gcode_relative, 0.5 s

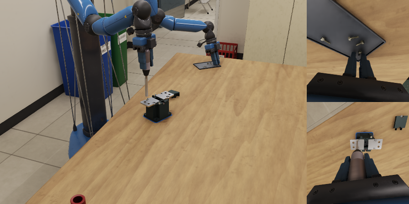R 641 -128 255, 7 2 -100, -22 97 0, 35. L 418 600 22, 38 2 -93, -6 100 0, 14. Base. Camera 1642 -910 737, -69 56 -46, 64 77 -2

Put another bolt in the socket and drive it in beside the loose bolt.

T1 G91 G1 X0.0 Y0.0 Z0.0 A0.0 B0.0 C0.0 S26.4
T2 G91 G1 X0.3 Y1.2 Z-2.3 A0.5 B-0.1 C-0.4 S16.5
